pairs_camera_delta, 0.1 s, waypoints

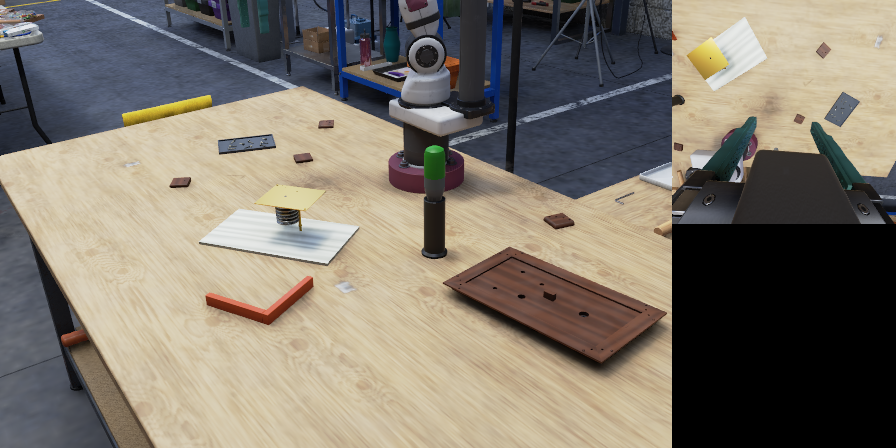R -170 -416 1518, 6 89 45, -53 -35 77, 80. Camera 667, -6 -89 -45

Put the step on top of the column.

position x=+3 y=+33 z=-14 rotation rx=+0.4 ry=+5.1 rz=+2.6
